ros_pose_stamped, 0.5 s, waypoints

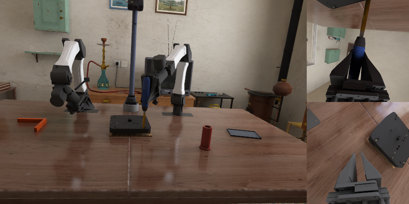R 271 -203 83, -32 57 -75, 52 77 37, 18. L 438 60 168, 77 -50 -39, 54 84 0, 30. Camera 1360 -9 386, -97 11 -23, 10 99 7
right_pose: {position: {x: 0.2713, y: -0.2029, z: 0.0833}, orientation: {x: -0.216, y: -0.911, z: -0.259, w: 0.236}}
right_gripper: {position: 0.0182}
left_pose: {position: {x: 0.4380, y: 0.0596, z: 0.1678}, orientation: {x: 0.236, y: 0.800, z: -0.157, w: 0.528}}
left_gripper: {position: 0.0300}

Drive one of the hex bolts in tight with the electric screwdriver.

right_pose: {position: {x: 0.2714, y: -0.2030, z: 0.0832}, orientation: {x: -0.216, y: -0.911, z: -0.259, w: 0.236}}
left_pose: {position: {x: 0.4377, y: 0.0598, z: 0.1677}, orientation: {x: 0.235, y: 0.800, z: -0.156, w: 0.529}}
left_gripper: {position: 0.0200}
